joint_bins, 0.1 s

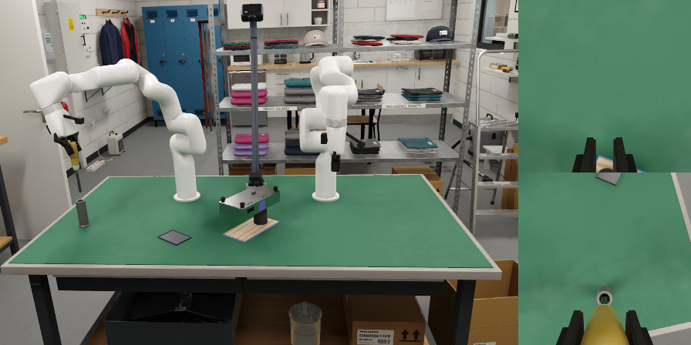R joints -26 17 -40 80 25 104 -142, 375 -693 342, 8 37 -92, 98 -20 0, 35. L joints -1 -26 -1 135 -1 71 78, 402 344 270, 0 0 -100, 98 -18 0, 14. Camera 2058 201 797, -94 -8 -32, -8 100 -3

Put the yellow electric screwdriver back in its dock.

129 128 129 141 128 116 125 0 128 128 128 128 128 128 128 41
